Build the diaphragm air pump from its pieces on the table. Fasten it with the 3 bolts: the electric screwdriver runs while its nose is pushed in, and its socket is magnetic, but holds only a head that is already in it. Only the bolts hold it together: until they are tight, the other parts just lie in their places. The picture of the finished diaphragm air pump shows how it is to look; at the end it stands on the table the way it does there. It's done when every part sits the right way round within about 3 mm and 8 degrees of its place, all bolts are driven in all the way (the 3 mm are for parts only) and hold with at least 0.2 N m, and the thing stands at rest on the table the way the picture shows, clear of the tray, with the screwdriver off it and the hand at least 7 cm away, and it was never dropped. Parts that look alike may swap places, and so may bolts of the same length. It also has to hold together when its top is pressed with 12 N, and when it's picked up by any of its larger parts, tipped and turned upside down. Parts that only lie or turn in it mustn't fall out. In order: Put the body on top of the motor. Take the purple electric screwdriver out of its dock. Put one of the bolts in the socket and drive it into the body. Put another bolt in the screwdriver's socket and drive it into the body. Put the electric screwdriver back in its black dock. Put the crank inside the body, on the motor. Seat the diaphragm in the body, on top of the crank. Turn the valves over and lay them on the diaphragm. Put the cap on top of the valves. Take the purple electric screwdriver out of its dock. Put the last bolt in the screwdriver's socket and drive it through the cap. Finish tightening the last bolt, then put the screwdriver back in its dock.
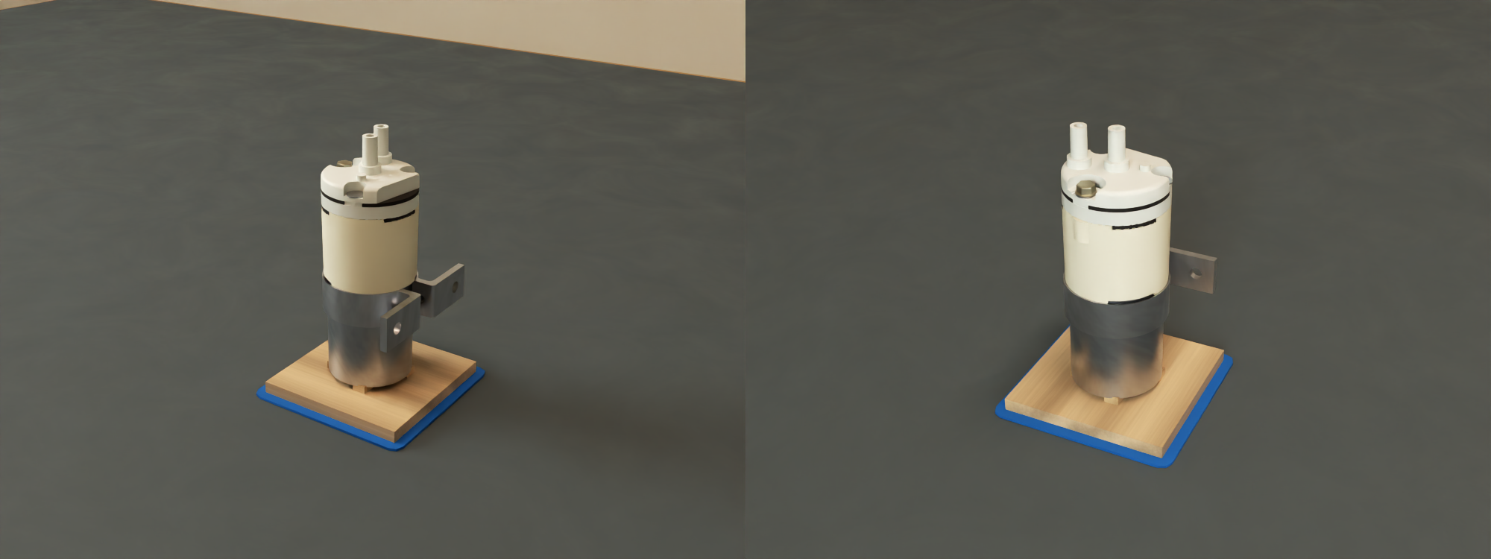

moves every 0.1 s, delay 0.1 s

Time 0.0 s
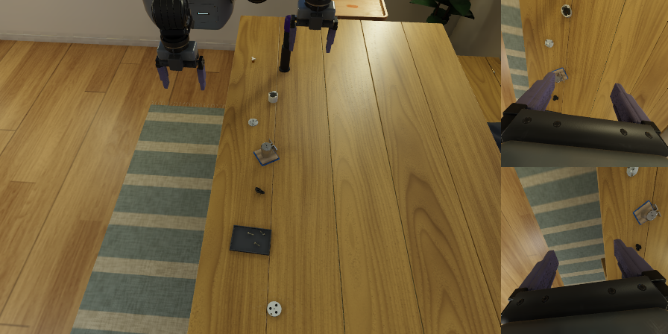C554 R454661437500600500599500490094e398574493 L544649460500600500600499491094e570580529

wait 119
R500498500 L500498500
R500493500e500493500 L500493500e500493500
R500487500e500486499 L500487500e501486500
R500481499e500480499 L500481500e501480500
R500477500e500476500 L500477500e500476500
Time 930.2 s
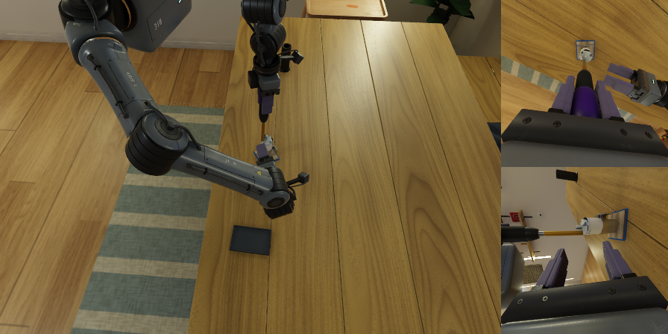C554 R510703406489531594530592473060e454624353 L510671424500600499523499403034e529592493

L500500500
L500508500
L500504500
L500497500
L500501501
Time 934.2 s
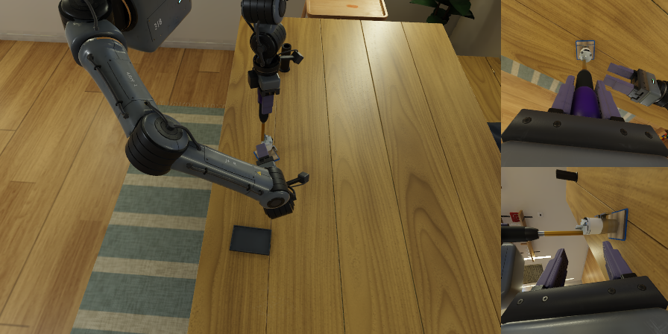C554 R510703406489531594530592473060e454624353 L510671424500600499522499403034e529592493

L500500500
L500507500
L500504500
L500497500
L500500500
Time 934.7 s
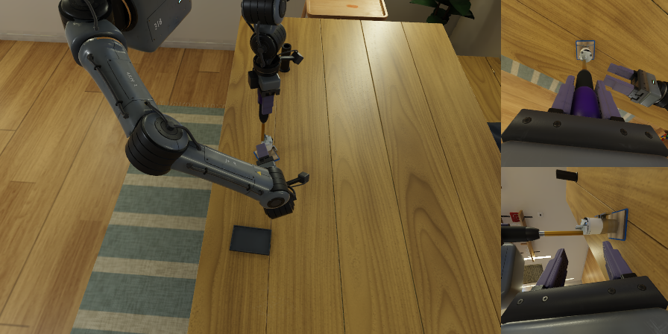C554 R510703406489531594530592473060e454624353 L510671424500600499523499403034e529592493

L500507500
L500504500
L500497500
L500500500
L500507500
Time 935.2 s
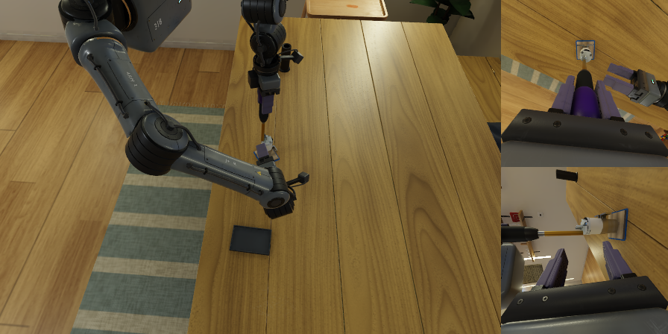C554 R510703406489531594530592473060e454624353 L510671424500600499523499403034e529592493

L500504500
L500497500
L500500500
L500507500
L500504500
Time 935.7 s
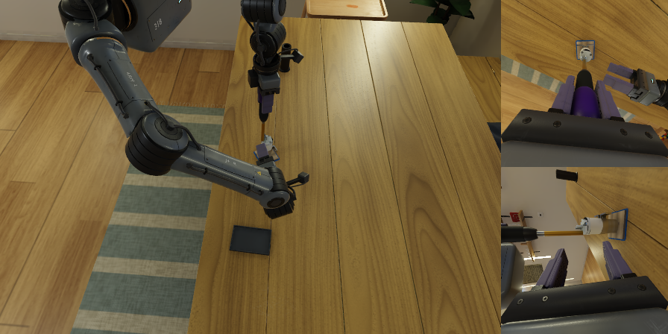C554 R510703406489531594530592473060e454624353 L510671424500600499522499402034e529592493

L500497500
L500500500
L500507500
L500504500
L500497500
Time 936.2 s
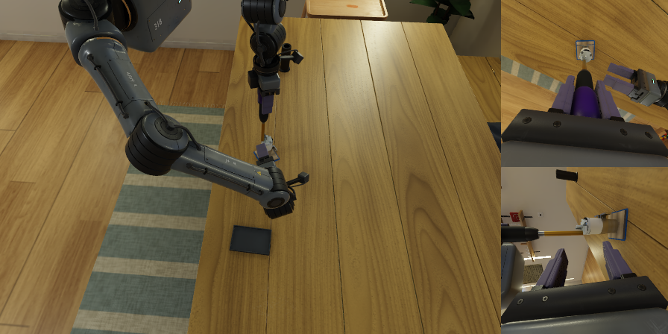C554 R510703406489531594530592473060e454624353 L510671424500600499522499403034e529592493

L500496500
hold
L500499500
hold
hold
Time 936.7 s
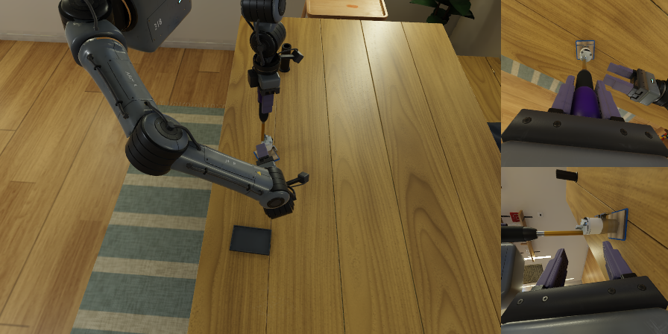C554 R510703406489531594530592473060e454624353 L510670424500600499522499402034e529591494

L500503500
L500508500
L500505500
L500497500
L500501500
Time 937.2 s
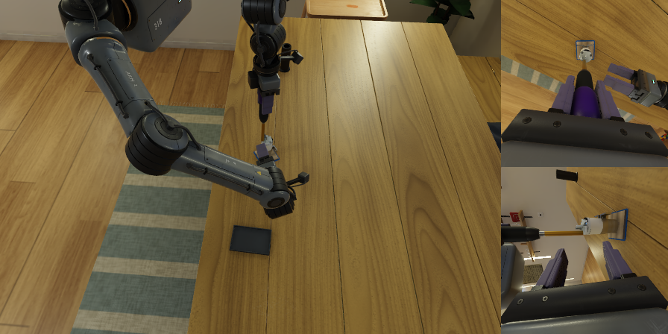C554 R510702406489531594530592473060e454624353 L510671424500600499523499403034e529592493

L500508500
L500504500
L500497500
L500500501
L500508500
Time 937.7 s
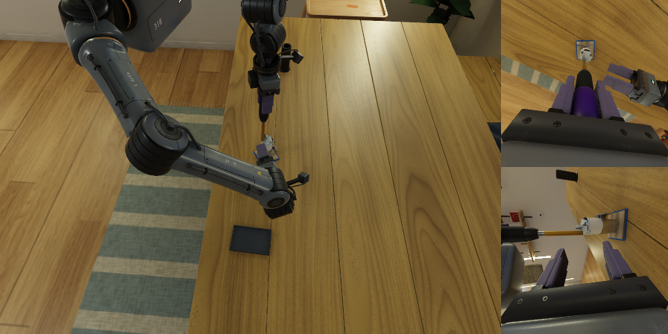C554 R510703406489531594530592473060e454624353 L510670424500600499522499403034e529591493

L500504500
L500497500
L500501500
L500508500
L500504500
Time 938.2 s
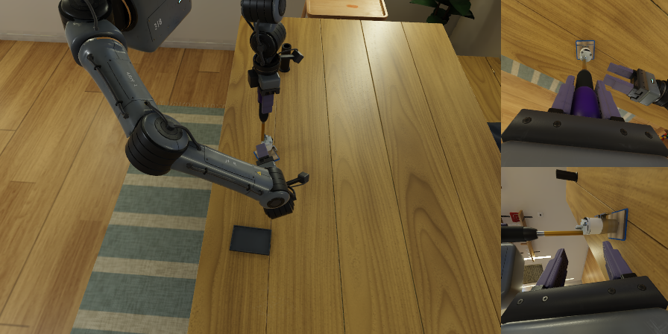C554 R510703406489531595530592473060e454624353 L510671424500600499522499402034e529592493

L500497500
L500500501
L500508500
L500504500
L500497500
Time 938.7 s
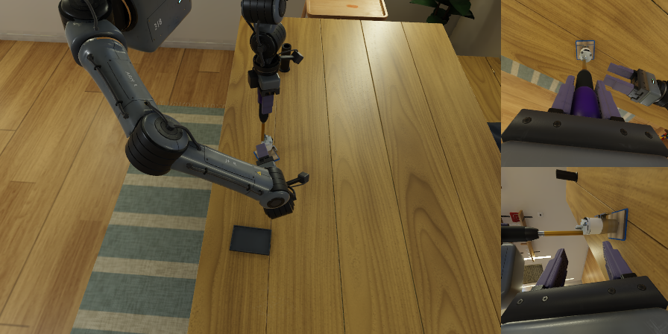C554 R510703406489531594530592473060e454624353 L510671424499600499522499403034e529592494

L500501500
L500508500
L500504500
L500497500
L500500501
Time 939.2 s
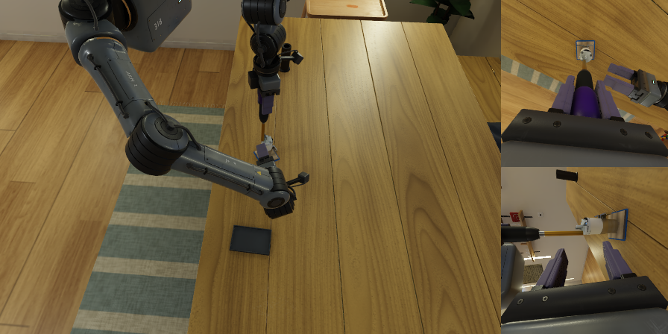C554 R510702406489531594530592473060e454624353 L510671424500600499523499403034e529592493

L500508500
L500504500
L500497500
L500501500
L500508500
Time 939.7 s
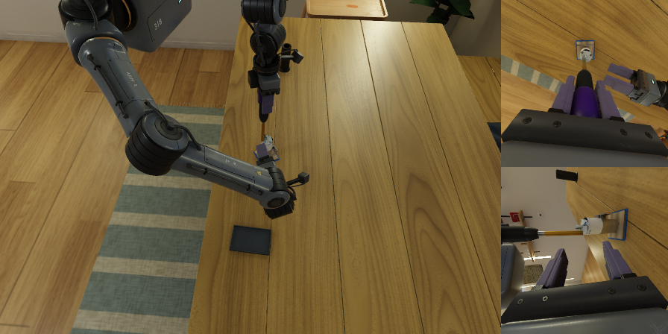C554 R510703406489531594530592473060e454624353 L510670424500600499523499403034e529592493

L500504500
L500497500
L500500501
L500507500
L500504500
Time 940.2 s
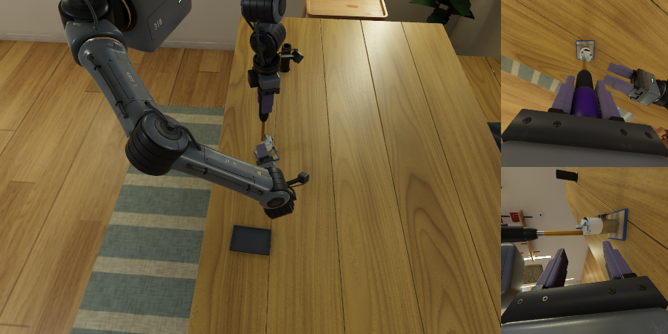C554 R510703406489531594530592473060e454624353 L510671425500600499522499402034e529592494

L500497500
L500500500
L500507500
L500504500
L500497500
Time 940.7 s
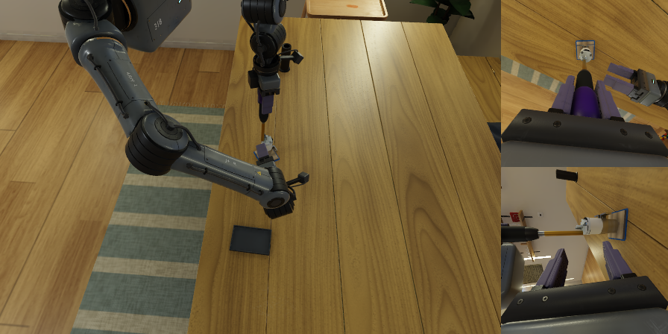C554 R510703406489531594530592473060e454624353 L510671424500600499522499403034e529592493

L500500500
L500507500
L500504500
L500497500
L500500500
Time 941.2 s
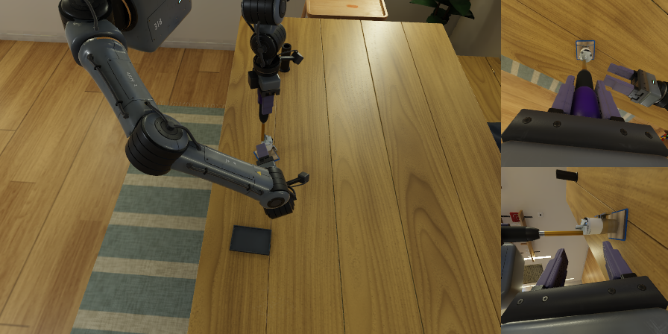C554 R510703406489531594530592473060e454624353 L510671424500600499523499403034e529592493

L500507500
L500504500
L500497500
L500500500
L500507500
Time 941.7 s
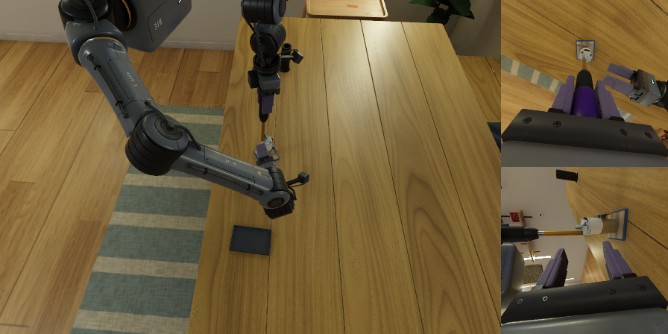C554 R510703406489531594530592473060e454624353 L510671424500600499523499403034e529592493

L500504500
L500497500
L500500501
L500507500
L500504500
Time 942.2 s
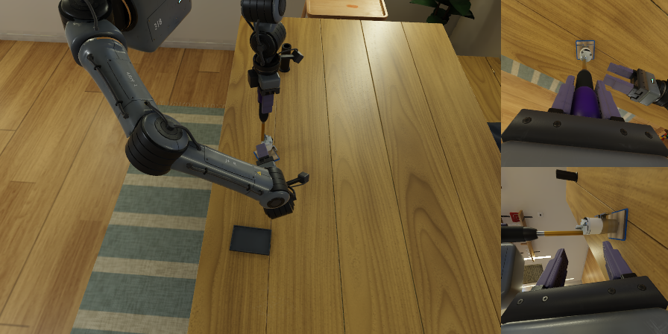C554 R510703406489531594530592473060e454624353 L510671425500600499522499402034e529592494

L500497500
L500500500
L500507500
L500504500
L500497500
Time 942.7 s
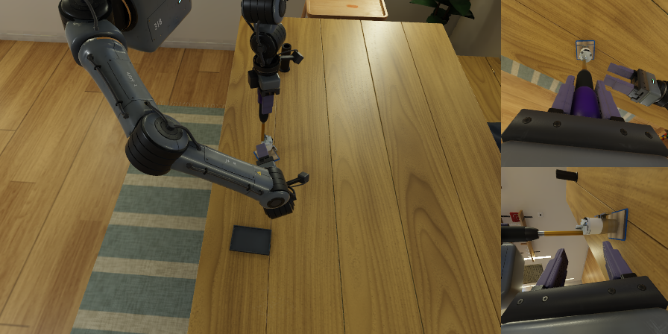C554 R510703406489531594530592473060e454624353 L510671424500600499522499403034e529592494

L500500500
L500507500
L500504500
L500497500
L500500500
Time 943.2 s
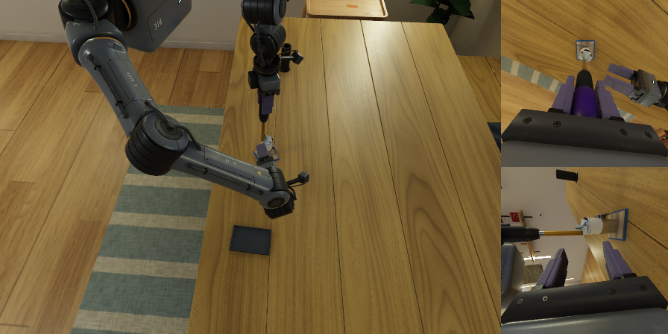C554 R510703406489531594530592473060e454624353 L510671424500600499523499403034e529592493

L500507500
L500504500
L500497500
L500500500
L500507500
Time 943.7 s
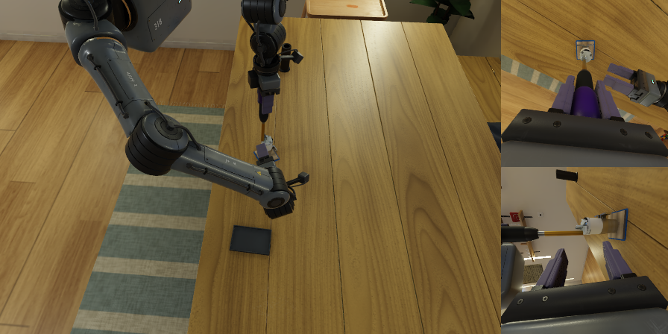C554 R510703406489531594530592473060e454624353 L510671424500600499523499403034e529592493

L500504500
L500497500
L500500500
L500507500
L500504500
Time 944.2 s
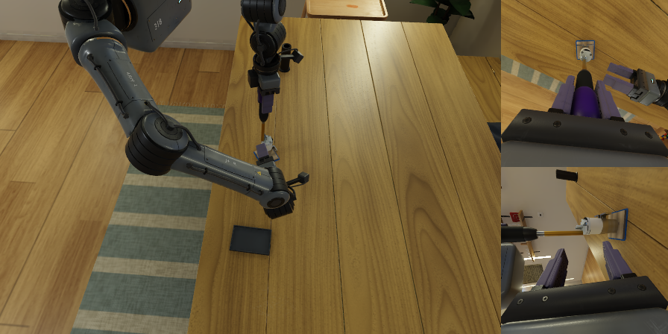C554 R510703406489531594530592473060e454624353 L510671424500600499522499402034e529592493

L500497500
L500500500
L500507500
L500504500
L500497500
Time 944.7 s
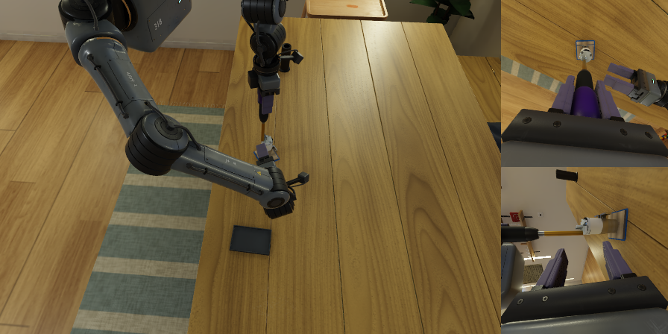C554 R510703406489531594530592473060e454624353 L510671424500600499523499403034e529592493

L500496500
hold
L500499500
hold
hold
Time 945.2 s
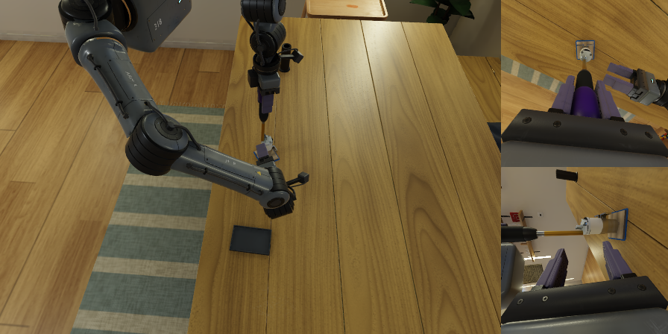C554 R510703406489531594530592473060e454624353 L510670424500600499522499402034e529591494

L500503500
L500508500
L500505500
L500497500
L500501500
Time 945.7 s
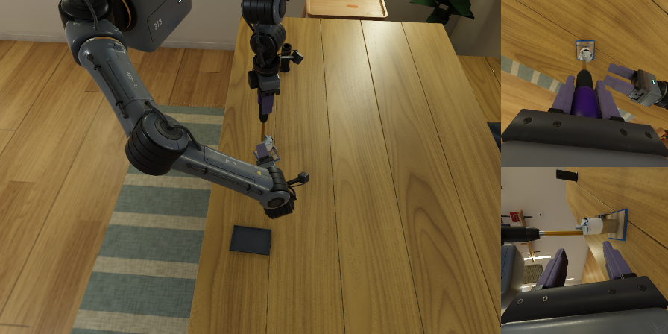C554 R510702406489531594530592473060e454624353 L510671424500600499523499403034e529592493

L500508500
L500504500
L500497500
L500500501
L500508500
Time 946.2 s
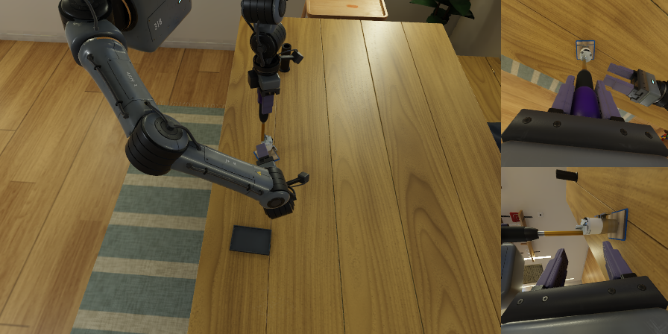C554 R510703406489531594530592473060e454624353 L510670424500600499522499403034e529591493

L500504500
L500497500
L500501501
L500508500
L500504500
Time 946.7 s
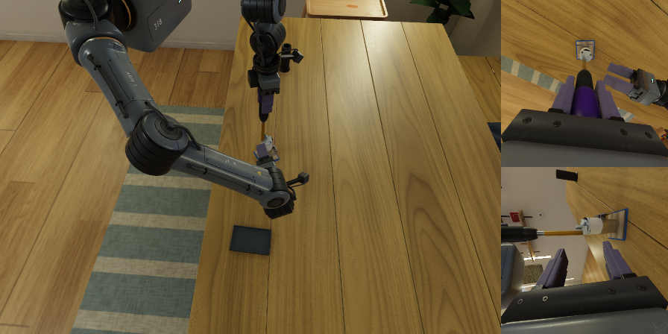C554 R510703406489531594530592473060e454624353 L510671425500600499522499402034e529592494

L500497500
L500500500
L500508500
L500504500
L500497500
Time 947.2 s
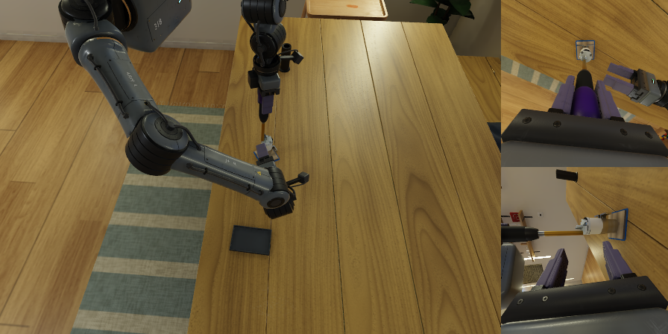C554 R510703406489531594530592473060e454624353 L510671424500600499522499403034e529592493

L500501500
L500507500
L500504500
L500497500
L500500501
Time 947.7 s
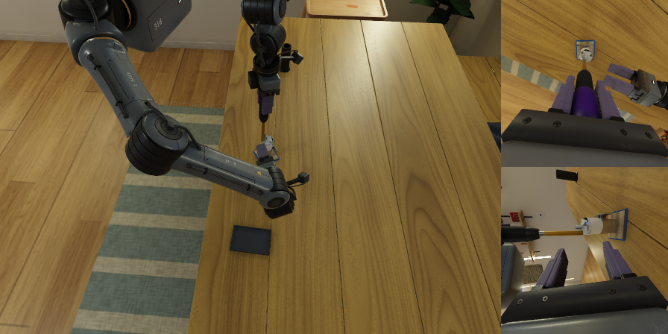C554 R510703406489531594530592473060e454624353 L510671424500600499523499403034e529592493

L500508500
L500504500
L500497500
L500500501
L500507500
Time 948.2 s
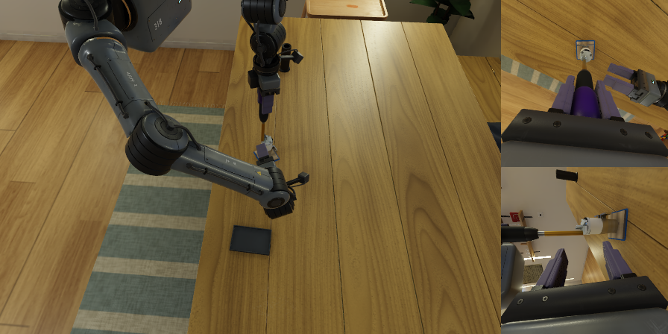C554 R510703406489531594530592473060e454624353 L510671424500600499523499403034e529592493

L500504500
L500497500
L500500500
L500507500
L500504500
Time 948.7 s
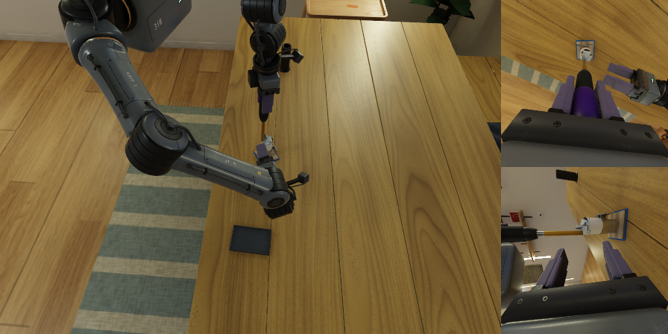C554 R510703406489531595530592473060e454624353 L510671424500600499522499402034e529592494

L500497500
L500500500
L500507500
L500504500
L500497500
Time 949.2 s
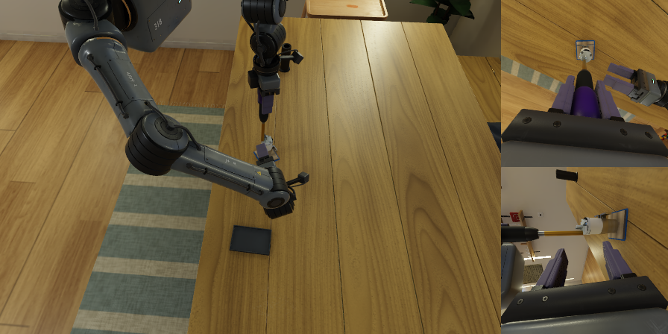C554 R510703406489531594530592473060e454624353 L510671424500600499522499403034e529592493

L500501500
L500507500
L500504500
L500497500
L500500500
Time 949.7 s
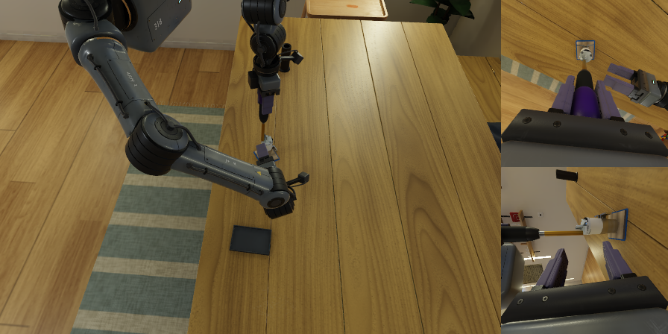C554 R510703406489531594530592473060e454624353 L510671424500600499523499403034e529592493

L500507500
L500504500
L500497500
L500500501
L500507500
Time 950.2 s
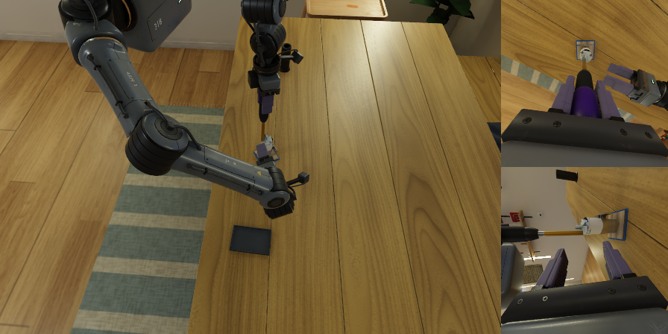C554 R510703406489531594530592473060e454624353 L510671424500600499523499403034e529592493

L500504500
L500497500
L500500500
L500507500
L500504500
